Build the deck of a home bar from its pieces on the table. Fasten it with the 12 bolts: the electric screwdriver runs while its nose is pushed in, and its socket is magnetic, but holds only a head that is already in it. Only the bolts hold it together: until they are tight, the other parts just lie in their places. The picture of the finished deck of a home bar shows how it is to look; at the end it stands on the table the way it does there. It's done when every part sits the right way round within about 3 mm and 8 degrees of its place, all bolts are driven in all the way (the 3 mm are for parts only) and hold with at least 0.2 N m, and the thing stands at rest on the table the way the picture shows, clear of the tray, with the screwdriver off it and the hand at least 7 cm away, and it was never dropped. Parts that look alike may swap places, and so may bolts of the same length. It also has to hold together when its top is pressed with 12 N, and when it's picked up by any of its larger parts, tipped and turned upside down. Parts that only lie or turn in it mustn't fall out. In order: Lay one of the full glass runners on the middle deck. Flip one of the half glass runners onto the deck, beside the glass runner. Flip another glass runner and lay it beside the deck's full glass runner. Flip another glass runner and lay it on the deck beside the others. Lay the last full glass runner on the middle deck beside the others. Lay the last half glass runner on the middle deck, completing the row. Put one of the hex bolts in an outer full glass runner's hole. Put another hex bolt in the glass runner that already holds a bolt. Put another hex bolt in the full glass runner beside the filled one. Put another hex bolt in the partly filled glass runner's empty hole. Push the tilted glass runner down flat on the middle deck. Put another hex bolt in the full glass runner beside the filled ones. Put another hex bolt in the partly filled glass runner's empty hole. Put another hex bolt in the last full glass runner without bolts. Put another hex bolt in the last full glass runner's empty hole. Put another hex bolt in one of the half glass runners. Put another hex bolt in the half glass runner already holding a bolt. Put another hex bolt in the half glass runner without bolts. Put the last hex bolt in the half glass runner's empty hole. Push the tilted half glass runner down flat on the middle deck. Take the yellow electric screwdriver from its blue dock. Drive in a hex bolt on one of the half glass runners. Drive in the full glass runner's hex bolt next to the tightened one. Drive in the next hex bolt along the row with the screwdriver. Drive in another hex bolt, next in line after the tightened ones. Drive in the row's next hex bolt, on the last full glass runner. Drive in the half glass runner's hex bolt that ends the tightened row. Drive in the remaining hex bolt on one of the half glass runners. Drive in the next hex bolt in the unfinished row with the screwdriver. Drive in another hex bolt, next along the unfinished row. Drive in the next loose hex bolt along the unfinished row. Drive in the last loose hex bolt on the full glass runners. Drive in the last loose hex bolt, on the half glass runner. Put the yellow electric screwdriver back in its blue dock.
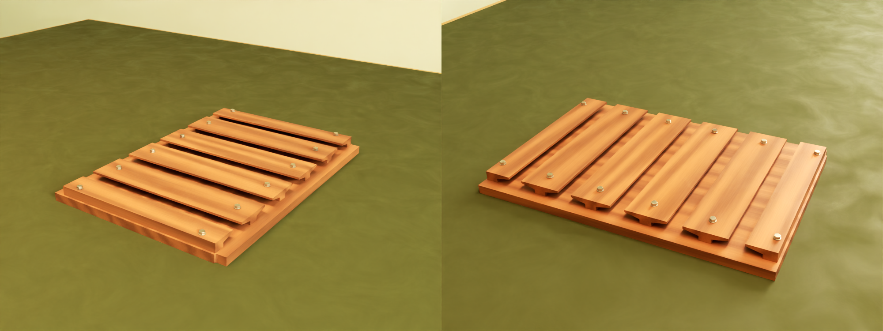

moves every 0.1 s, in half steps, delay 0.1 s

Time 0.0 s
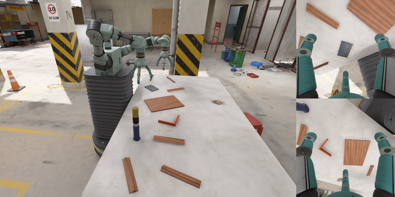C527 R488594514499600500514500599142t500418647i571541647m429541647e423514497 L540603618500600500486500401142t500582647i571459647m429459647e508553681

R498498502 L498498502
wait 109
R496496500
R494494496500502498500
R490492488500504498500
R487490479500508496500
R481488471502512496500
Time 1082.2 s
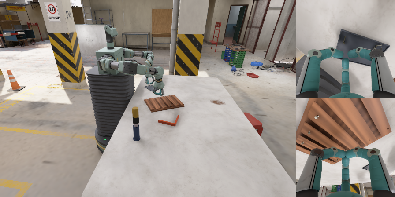C527 R527651558510597520444489582001t500491632i507504631m493504631e471572503 L504664654500600499599500486012t500514633i512493633m488493633e502598724

R483508415478500509500 L496524502
R485514421480500509500 L498514502
R487518429482500509500
R486520439484500507500
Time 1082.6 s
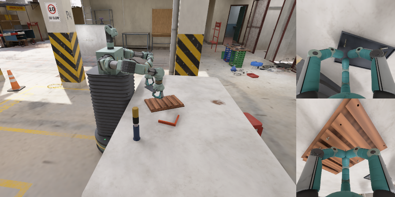C527 R524653544504600508444495583001t500491632i507504631m493504631e468570501 L503668655500600500599500485012t500514633i512493633m488493633e502601724

R488522448486500507500t500501500
R488522457488500506500
R489524464 L498498500
R491522474494500502500
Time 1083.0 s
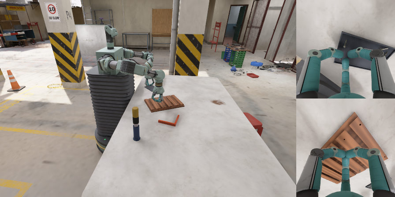C527 R523656537501600502444498583001t500491632i507504631m493504631e467570500 L503668655500600500599500485012t500514633i512493633m488493633e502601724

R493522482496500502500i495500497
R494518490
R496516496
R498510500
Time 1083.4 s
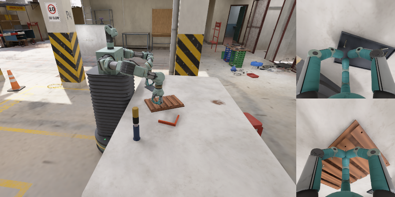C527 R522660534499600500444499583001t500491632i507504631m493504631e467572500 L503668655500600500599500485012t500514633i512493633m488493633e502601724

hold
hold
hold
hold
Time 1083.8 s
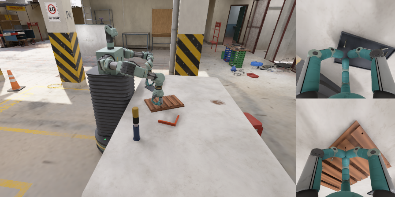C527 R522661534499600500444500583001t500491632i507504631m493504631e467572500 L503668655500600500599500485012t500514633i512493633m488493633e502601724

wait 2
Ri496498497
Rm504499497
hold
R498500500
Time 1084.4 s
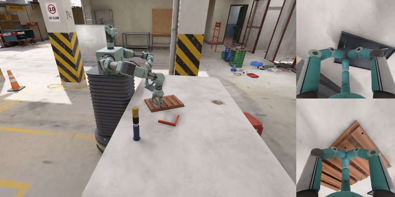C527 R522661534499600500444500583001t500491632i506505631m493504631e467572500 L503668655500600500599500485012t500514633i512493633m488493633e502601724

R500506500i497497497
R500510500
R500512502
R498508502
